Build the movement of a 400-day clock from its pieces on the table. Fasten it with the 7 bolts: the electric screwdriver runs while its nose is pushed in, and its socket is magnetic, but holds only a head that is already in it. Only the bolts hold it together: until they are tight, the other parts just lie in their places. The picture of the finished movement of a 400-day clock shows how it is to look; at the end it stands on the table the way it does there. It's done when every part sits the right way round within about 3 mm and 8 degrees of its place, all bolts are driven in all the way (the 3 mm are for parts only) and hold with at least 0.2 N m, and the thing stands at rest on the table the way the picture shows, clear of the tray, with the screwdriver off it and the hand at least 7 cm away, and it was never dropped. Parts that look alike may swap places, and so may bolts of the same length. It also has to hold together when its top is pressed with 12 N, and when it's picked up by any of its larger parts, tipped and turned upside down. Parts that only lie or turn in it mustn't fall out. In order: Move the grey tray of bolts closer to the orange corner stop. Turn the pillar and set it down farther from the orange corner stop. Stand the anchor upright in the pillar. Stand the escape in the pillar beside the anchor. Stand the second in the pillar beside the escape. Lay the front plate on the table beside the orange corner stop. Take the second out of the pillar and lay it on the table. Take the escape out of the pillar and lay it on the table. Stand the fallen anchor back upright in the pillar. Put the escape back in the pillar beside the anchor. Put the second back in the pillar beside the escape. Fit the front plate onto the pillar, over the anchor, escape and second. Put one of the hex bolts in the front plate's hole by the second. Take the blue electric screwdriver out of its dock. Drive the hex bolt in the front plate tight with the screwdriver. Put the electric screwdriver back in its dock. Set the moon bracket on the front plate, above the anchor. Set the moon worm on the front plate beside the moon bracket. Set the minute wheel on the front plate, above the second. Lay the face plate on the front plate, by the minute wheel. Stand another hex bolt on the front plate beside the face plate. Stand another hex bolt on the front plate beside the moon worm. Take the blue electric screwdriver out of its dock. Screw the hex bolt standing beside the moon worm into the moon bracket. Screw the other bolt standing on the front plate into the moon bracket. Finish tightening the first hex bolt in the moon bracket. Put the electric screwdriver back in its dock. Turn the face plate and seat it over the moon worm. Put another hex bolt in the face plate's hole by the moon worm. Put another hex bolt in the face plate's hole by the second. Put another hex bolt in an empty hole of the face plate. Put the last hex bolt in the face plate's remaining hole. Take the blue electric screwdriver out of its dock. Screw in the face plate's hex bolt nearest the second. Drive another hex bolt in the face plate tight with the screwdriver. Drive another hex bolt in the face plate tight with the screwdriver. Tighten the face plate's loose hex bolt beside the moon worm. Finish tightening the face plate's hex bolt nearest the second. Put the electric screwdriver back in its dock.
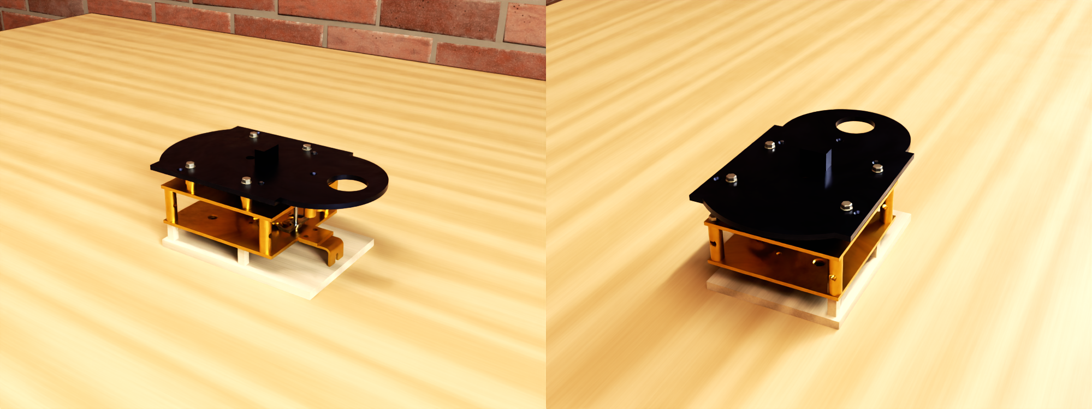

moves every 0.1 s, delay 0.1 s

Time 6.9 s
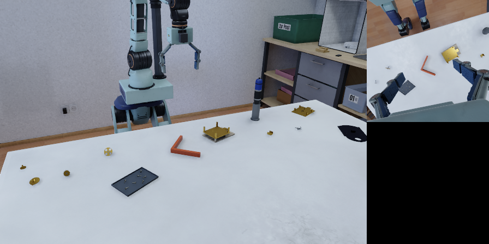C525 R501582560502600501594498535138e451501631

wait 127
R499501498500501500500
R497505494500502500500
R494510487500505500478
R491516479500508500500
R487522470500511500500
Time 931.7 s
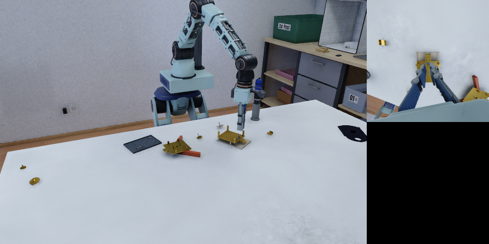C525 R567640540499600498459498409013e524522601

R479494505501499495500
R470492506501499494500e468486506
R462492508501498493497
R455493509502498492500
R453495510502498491500
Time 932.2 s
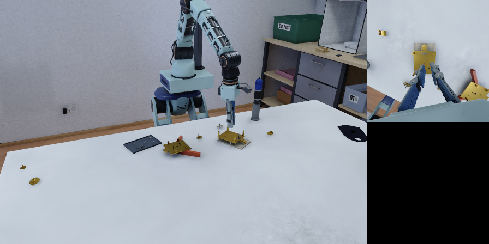C525 R553636543508600499461503408017e511516604

R452498509502498490500
R454501509502498491500
R454504509502498491500e457502505
R456508510502498491500
R460513509502498492500
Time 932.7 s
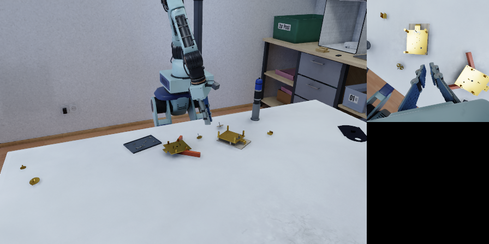C525 R528636548525597502466511407015e488512609

R472516507501498494500
R481519506501499496500
R490520504501500498500
R498517501
R502512501500500500500
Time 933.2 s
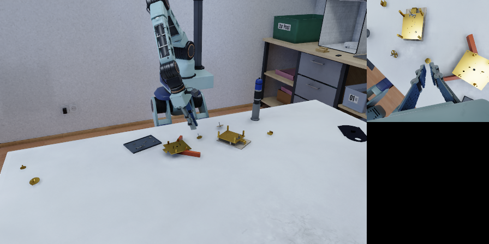C525 R514645551536593505469517406015e474518608

R502507501
hold
hold
hold
hold
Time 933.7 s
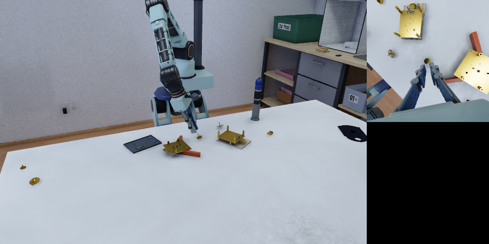C525 R514648552536593505469517406015e474520606

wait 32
R500501500500501500500
R501503501500504500500
R502505502500508500500
R504508503500512501500
R505511503500513501500
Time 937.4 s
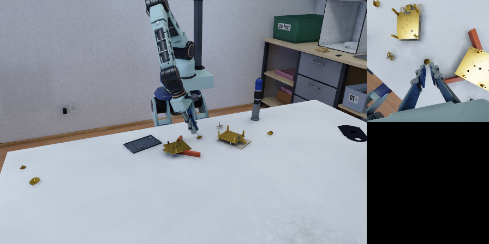C525 R514649552536593503463517408015e474520606

R505511502500509500500
R504509501500505500500
R502506501
R501503500500501500500
hold
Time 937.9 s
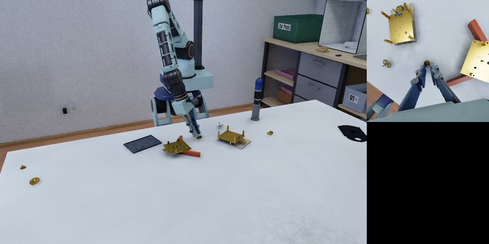C525 R517655553535594498450517415015e476520605

hold
R500500500
hold
R500500500500500500485
hold
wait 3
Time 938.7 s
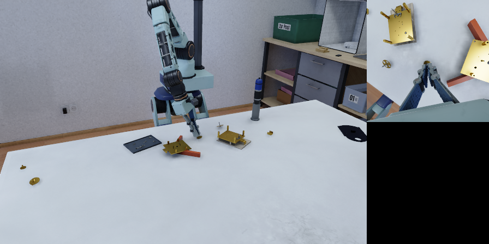C525 R517655553535594498450517415003e476520605

hold
hold
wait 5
R500498500
R500495500e497498504
R500490500
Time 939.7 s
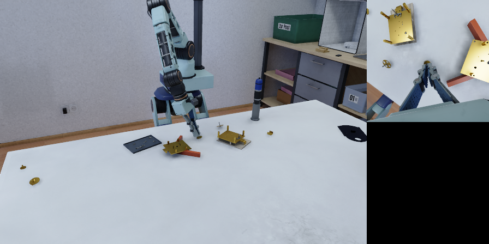C525 R517655553535594498450517415003e476520605

R500486500
R501486501
R500488500
R500493500
R500497500
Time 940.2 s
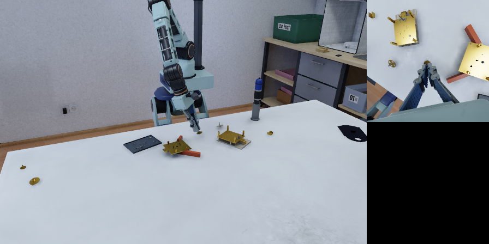C525 R517649553535594497450516415003e476517609

hold
hold
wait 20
R502497499499498500500
R505493498499496501500
R512486496498493503500
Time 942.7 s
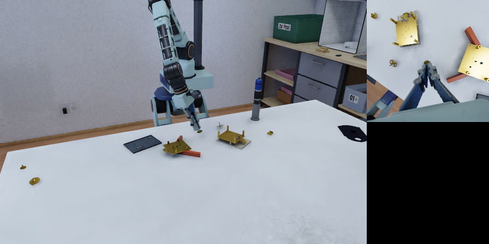C525 R517647553535594498451516414003e476516609

R521481495496489505500
R529478494495483508500
R536476492494478509500
R541481491494475510500
R544487490494473511500
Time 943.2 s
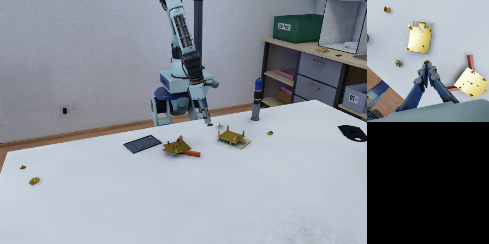C525 R532635549524597498478504403003e489511612

R545498490495472511500e533509485
R545507490496473511500
R539515491498476509500
R531521493499481507500
R521523495499487505500
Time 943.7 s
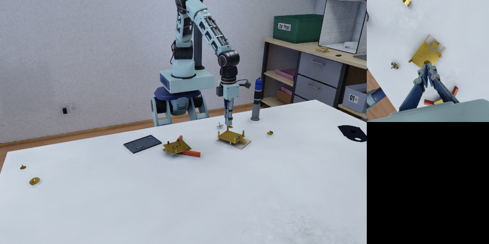C525 R554637545506600499523498403003e508516603

R513521497499492503500
R506515499499496501500
R502510499
R500505500
hold
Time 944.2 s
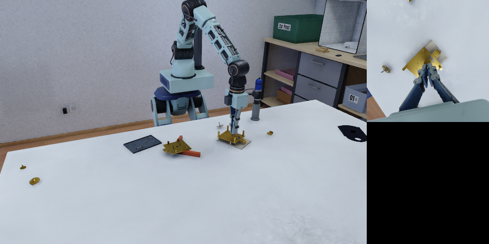C525 R561647544501600499537498407003e516524597

hold
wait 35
R501501500
R501502500
R501502499
R501501499
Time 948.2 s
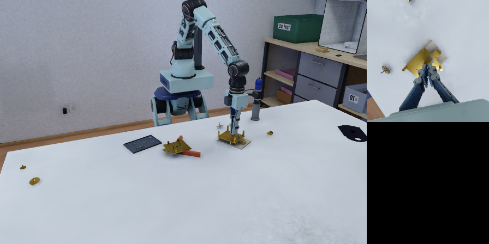C525 R561647544501600499537498407003e516524597

hold
hold
R500500501
hold
R500500500
hold
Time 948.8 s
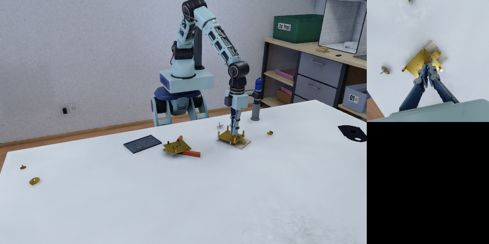C525 R561648544501600498537498407003e516524597

hold
hold
R500500500501500500500
hold
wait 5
R500500500499500500500
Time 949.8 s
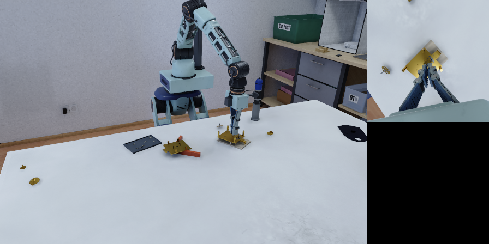C525 R561648544501600499537499407003e516525597

hold
hold
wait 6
R500500500501500500500
hold
hold
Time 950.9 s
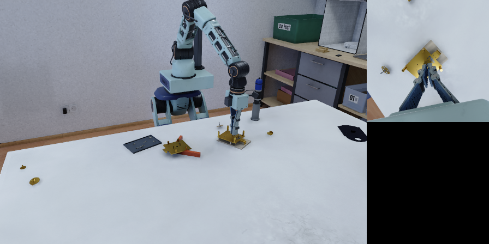C525 R561648544501600499537499407003e516524597

hold
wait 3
R500501500e496502499
R500503500
R499504500
R500502500
